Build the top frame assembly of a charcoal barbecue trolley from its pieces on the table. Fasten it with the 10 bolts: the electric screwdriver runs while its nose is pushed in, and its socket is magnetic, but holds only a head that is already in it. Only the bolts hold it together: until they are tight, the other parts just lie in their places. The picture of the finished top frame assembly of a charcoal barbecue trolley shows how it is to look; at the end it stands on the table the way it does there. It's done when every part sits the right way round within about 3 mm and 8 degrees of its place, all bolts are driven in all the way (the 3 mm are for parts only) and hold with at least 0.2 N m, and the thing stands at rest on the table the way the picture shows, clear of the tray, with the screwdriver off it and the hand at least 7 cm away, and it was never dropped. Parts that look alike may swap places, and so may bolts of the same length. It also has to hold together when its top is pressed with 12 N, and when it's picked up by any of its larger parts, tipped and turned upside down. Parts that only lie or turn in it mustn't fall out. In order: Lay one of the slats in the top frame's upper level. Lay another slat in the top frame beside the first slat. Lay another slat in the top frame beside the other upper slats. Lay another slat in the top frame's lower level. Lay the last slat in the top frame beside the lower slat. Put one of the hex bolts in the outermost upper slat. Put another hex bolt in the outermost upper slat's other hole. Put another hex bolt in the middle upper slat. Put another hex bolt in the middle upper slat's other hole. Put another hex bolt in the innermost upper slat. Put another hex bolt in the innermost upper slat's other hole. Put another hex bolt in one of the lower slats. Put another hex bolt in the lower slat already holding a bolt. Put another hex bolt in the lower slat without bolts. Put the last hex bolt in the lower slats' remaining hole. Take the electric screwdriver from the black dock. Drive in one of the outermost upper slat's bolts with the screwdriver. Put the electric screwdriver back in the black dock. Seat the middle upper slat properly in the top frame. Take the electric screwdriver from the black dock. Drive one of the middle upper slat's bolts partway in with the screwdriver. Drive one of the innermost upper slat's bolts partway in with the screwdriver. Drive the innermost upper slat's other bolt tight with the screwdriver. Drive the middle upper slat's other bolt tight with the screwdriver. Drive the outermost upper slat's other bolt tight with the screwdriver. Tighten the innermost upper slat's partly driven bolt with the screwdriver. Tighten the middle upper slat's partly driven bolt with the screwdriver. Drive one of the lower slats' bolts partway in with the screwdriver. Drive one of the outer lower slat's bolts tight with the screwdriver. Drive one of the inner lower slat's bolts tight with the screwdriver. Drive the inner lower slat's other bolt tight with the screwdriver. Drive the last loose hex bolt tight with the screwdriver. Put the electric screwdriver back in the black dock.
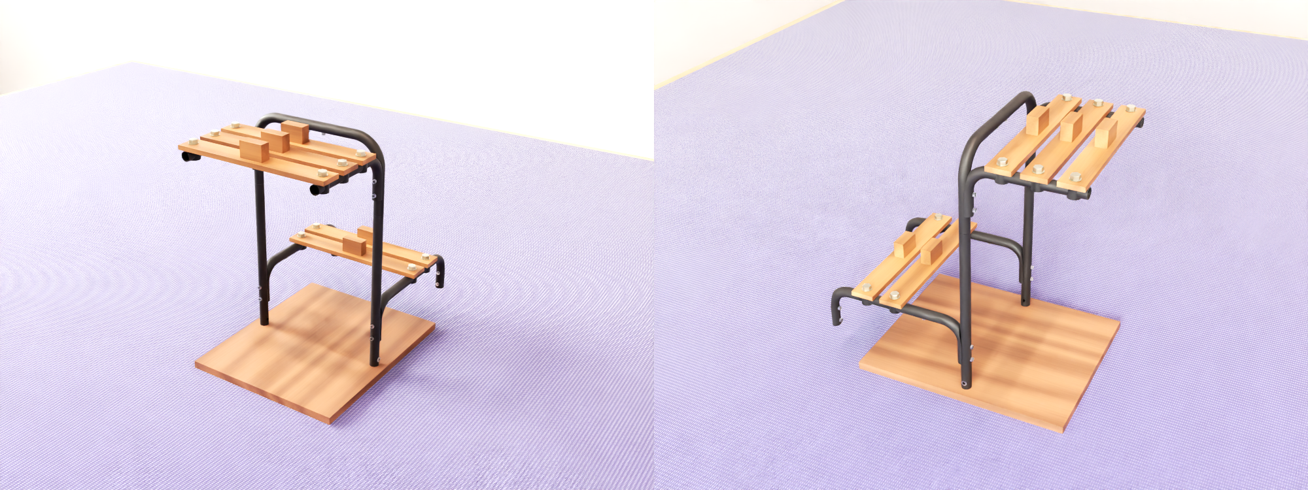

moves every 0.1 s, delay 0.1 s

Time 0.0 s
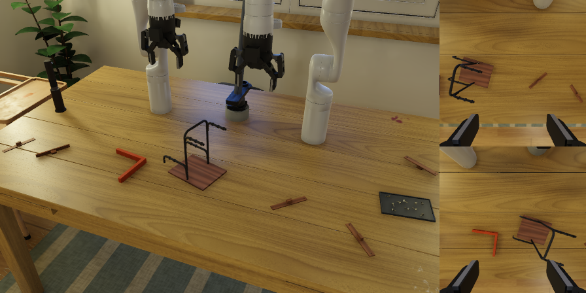C534 R459615533500600504591502459086e434527607 L529612492501600499592499461086e587528541

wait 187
R499500500500500500460 L500500500500499500460
R495502501500502500460 L501502499500496500460
R489505501500505500460 L502505498501491500460
R478510502501509501500 L505511496501482500466
R467514503501512501466 L508516495501473500500
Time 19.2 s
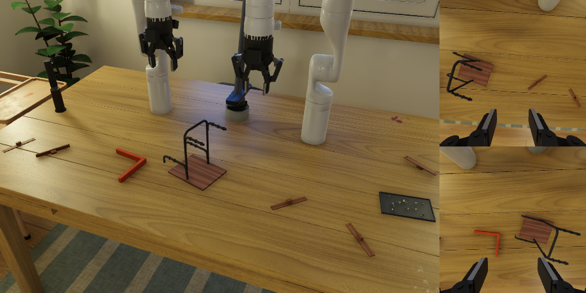C534 R456616533500600504589502455056e433527607 L529614491501600500596499471035e587528540

R460516505501515501500 L509518494502467500500e494499505
R456517505501517502500 L509519493502464500500e489499507
R455519505501517502500 L509520491502463500500e487500506
R454519505500517502500 L510521492502463500500e486500505
R454519506500518502500 L510520492502462500500e485501504
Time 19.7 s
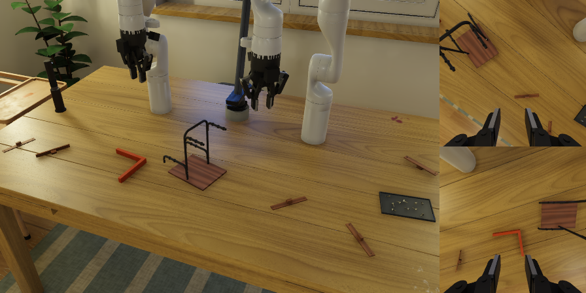C534 R433626536498600506572506431034e432526610 L533624489500600504594498534034e582528542

R454519506501518502500 L510520492502462499500e484501502
R455519506501517502500 L510520492502463499500e482502501
R457518506500516503500 L510520493502465499500e481503500
R458516505500516503500 L510518492502466498500
R458517505500516502500 L510519492503466498500
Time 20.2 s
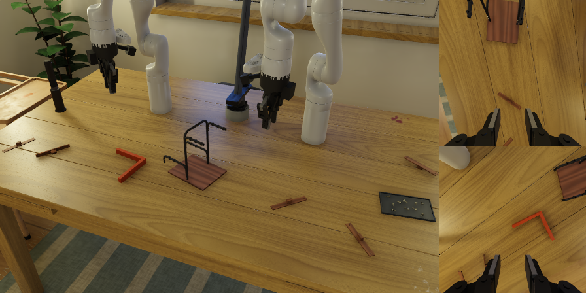C534 R409635540497600508547509412034e429527607 L536635486498600508551494586034e573529543

R457517504500516502500 L510519493503466498500e488504492
R458517504500516503500 L509520494503466498500
R458518505500516503500 L508519493502466497500
R457518505500516503500 L510520493503465497500
R456518505499517503500 L509519493503465497500
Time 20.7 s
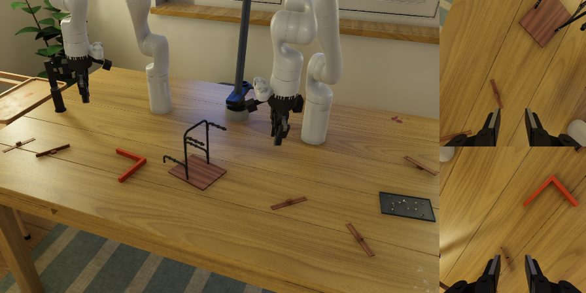C534 R389644542496599510521510403034e423529600 L539644482497599512494488599034e566531537

R457518505499517503500 L509519492503464496500
R456519505500517504500 L509520493503464496500e483509488
R455519505500517504500 L510520493503464496500
R454518505499517503500 L510520493503464496500
R454518504499517503500 L510520492503463495500
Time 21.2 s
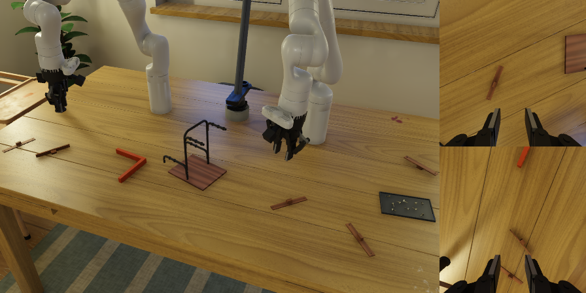C534 R363655545494599511485510402034e412534590 L543656475494599515428485568034e558536530

R455519504499517504500 L510521492504463495500
R454520505499517504500 L509521493504462495500e480516482
R453520505499518504500 L510522492504462495500
R453520505499518504500 L509521493504463494500
R452520505499518505500 L510522493504465494500
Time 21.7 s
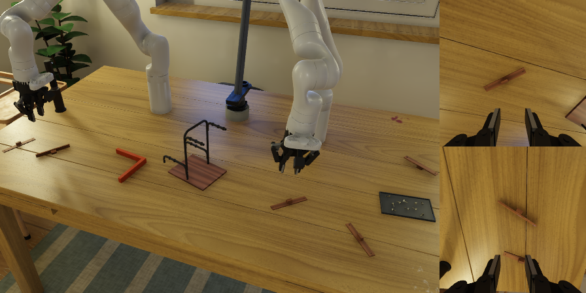C534 R338666547492599512453507412034e399542580 L549668469492598518400492503034e549544521

R452520506498518505500 L508523494503472495500
R457521504498516504500e476523484 L507523495502481497500
R466521505499512503500 L502519498501491499500
R480522502499507502500 L501514499
R490518502 L500507500
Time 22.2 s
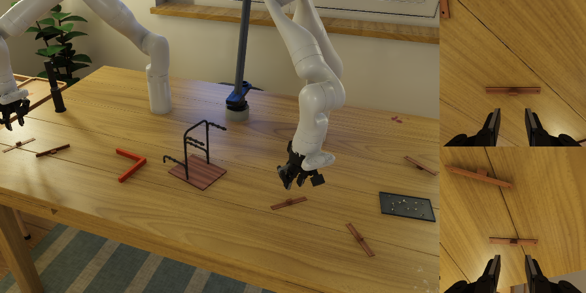C534 R317677550489599513430502428034e385555572 L553680466491598520406499465034e542553511

R497513500499501501500
R500506500 L500499500500500500500
R501502500
L500500500
hold
hold
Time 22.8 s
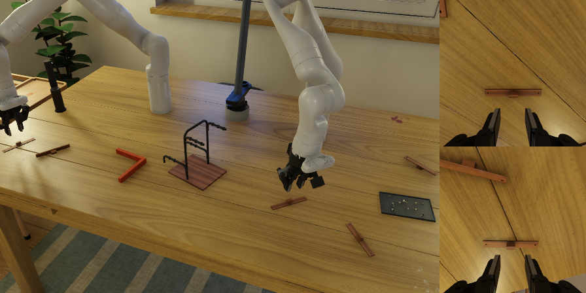C534 R315682550488599512429500430034e382558570 L553681466491598520406499466034e542553510

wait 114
R500500500500500500503 L500500500500500500503
R499503501501500500500 L499503500
R498507502 L499507500e495505498
R497514504501501501496 L500513502500500500497
R495519507501501502500 L500519502
R496521508502501501500 L499521502
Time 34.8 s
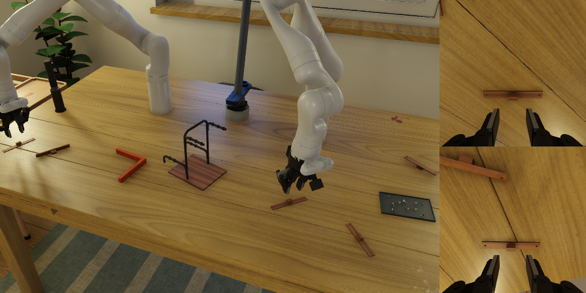C534 R314685551488598514428501430037e381559569 L553684466491598520406499466036e540555509

R496518506501501501500 L499518503
R496514504 L499514502
R497514503 L500513503
R498514503 L499512502
R498510501 L498510502
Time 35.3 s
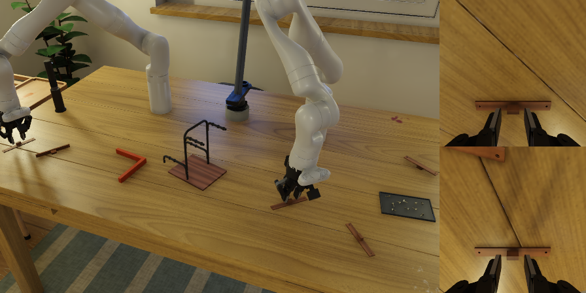C534 R313694554487598515428501431032e378564566 L553693467491598520406499466032e539560505

R499506502 L499506501
hold
R500500500 L500500500
R500500500500500500468 L500500500500500500468
hold
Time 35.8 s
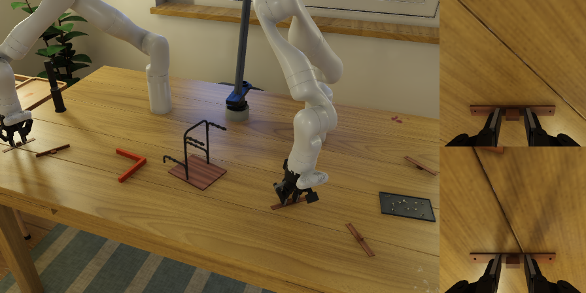C534 R312697555487598515428501431032e376566566 L552696468491598520406499466032e538561503

hold
hold
hold
hold
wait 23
L500496500
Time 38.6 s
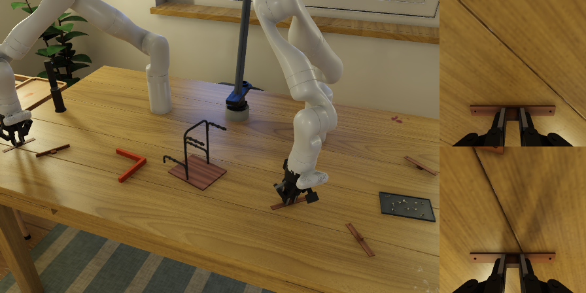C534 R312697555487598515428501431017e377566566 L552696468491598520406499466017e538561503

L500491500
L499482500
L497474502500499500500e501487517
L490468504500498500500
L483466509500497500500
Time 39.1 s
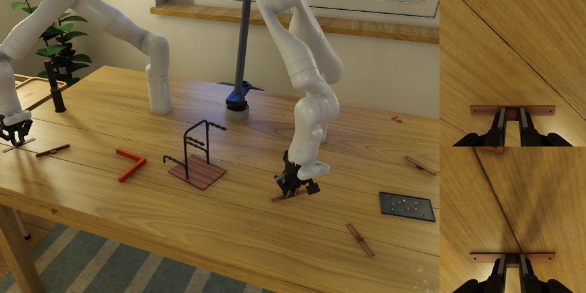C534 R312697555487598515428501431017e377566566 L552689468491598519406498465017e539557508

L476464513500495499500
L472463515501494499500
L470462516501494500500
L471462516500494500500
L470463516500493500500e503485536
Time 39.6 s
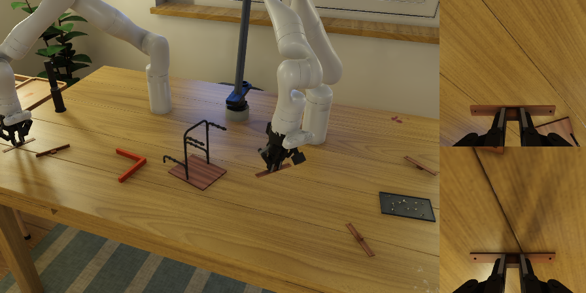C534 R312697555486598515428501431017e377566566 L538667475489598518411498455017e540546526

L470463517501493499500
L468465518501493499500
L466468519500493500500
L462473522501492500500
L460478523501491500500
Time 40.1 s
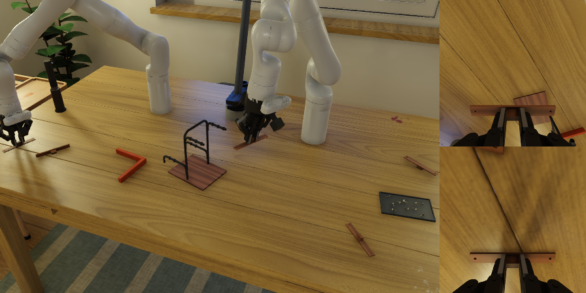C534 R312697555486598515428501431017e377566566 L521648485487598515418498443017e543539544

L457485524501491500500e493500524
L456489524500490500500
L456493525501490500500
L456495524501490501500
L462500521500492501500
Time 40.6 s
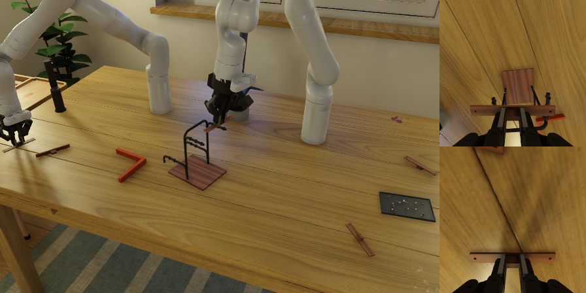C534 R312697555487598515428501431017e377566566 L499641497485598514430499429017e541538557

L470505517500494501500
L482510510500496501500e488507508
L492512503
L498509500
hold
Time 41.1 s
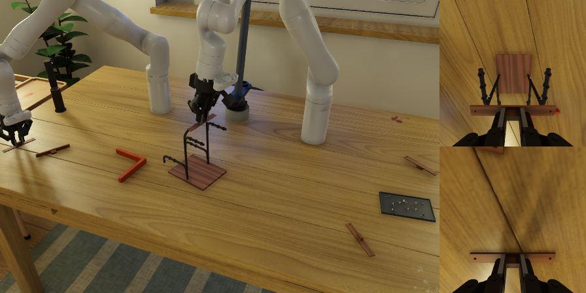C534 R312697555487598515428501431017e377566566 L488645503483598512436498423017e535542562

hold
L501500500
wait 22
L500501500
L500505499
L500510498
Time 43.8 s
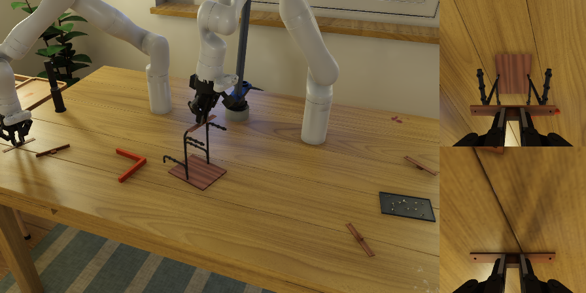C534 R312697555487598515428501431017e377566566 L488645503483598512436498423017e535542562

L500513498501499500500
L499511499
L499507500
hold
hold
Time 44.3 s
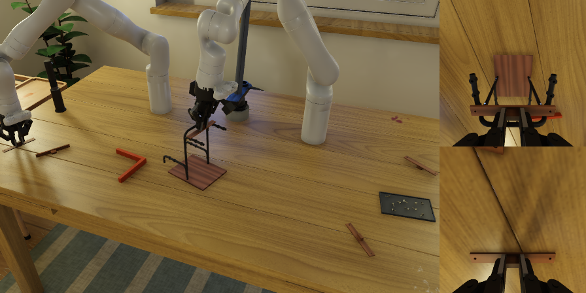C534 R312697555487598515428501431017e377566566 L488651503482598513436499423017e532544561

hold
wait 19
L500501500
L500502500
hold
L500501500
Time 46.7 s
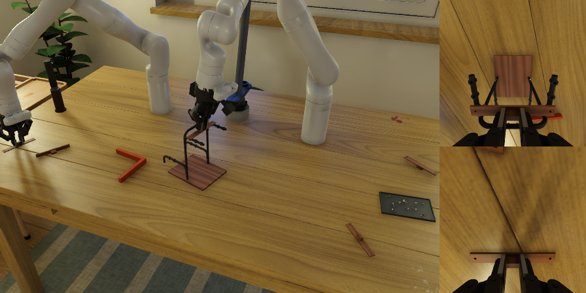C534 R312697555487598515428501431017e377566566 L488651503482598513436499423017e532544561

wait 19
L500501500500500500515
L500501500500500500508
hold
hold
hold
hold
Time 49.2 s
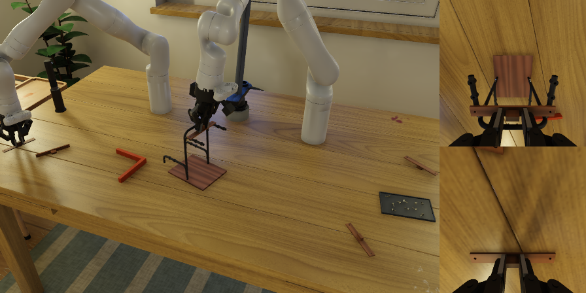C534 R312697555487598515428501431017e377566566 L488651503482598513436499423025e532544561

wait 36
R500500500 L500499500
R500495500 L501495499
R501488500 L503489497
R504477498 L511484493500498500500
R511472496 L519483488500496499500
R524473492 L530493480500493499500
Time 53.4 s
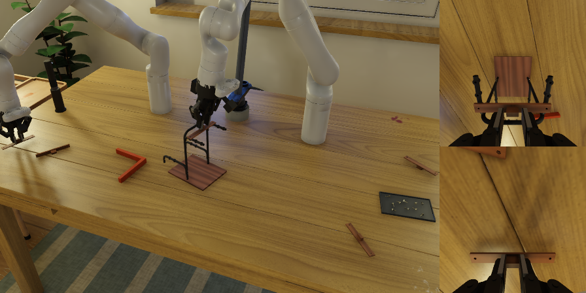C534 R313692555487598515428501431017e379563567 L490647501482598513437499422025e534542561

R536477490e533478497 L538505475500491499509
R545480487 L544512473500489499500
R547481486501499500500 L544513473500489499500e503500485
R549482486 L544513472500489499500
R549482486500499499500 L544513472499490499500
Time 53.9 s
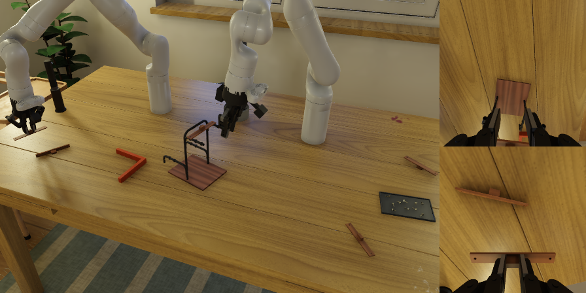C534 R332680549486598515428500430017e395551568 L510649489482598509451499413034e539540554

R548482486 L544512472499489499500
R548483486 L544512472499489500500e500504476
R548483486 L544512473500489500500
R548482486500499500500 L545512474500489499500
R549482486 L544512473499489499500
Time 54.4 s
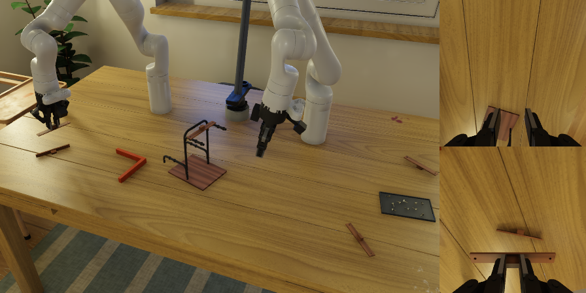C534 R358670541486598514429500430017e413542571 L535656474481598505469499405034e540541541

R549482485500499499500 L544513473499489500500
R549483486 L544512473500489500500
R549483486 L544512473500489500500e505512463
R550484487500499499500 L543513473499489500500
R549484487 L545513472499489500500
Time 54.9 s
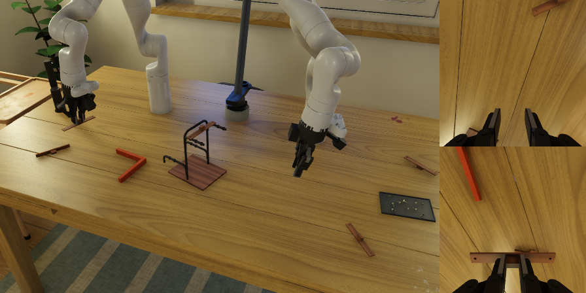C534 R385661534487598514430501429017e427536577 L559662460481598501490499401034e543546522

R549487487 L544512472500489500500
R549488485500499500500e521499501 L544512472500489500500
R550490485 L544511472499490501500
R550490485500499499500 L544512473499489501500e521519463
R551491486 L543512473499489501500
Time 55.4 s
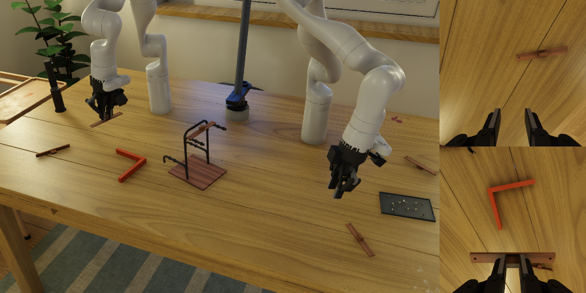C534 R412653526487598513431500428017e438534580 L584669446480598497510499400034e551554501

R551492484 L540513475500490501500
R551493484500499500500 L532515481499492500500
R550494485500499500500 L520518489499495500500
R550493485 L509517495
R551494486500499499500 L505513498
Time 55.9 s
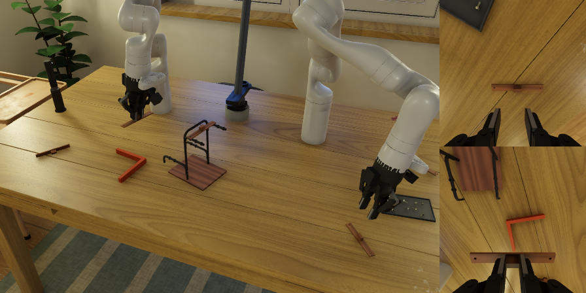C534 R436649519487598513432501427017e447536577 L601676435480598494525499403034e562564486

R551494486 L499508500
R551494485
R551493485500499500500e525512487 L499500500500500500500
R552493486
R552493486500499500500
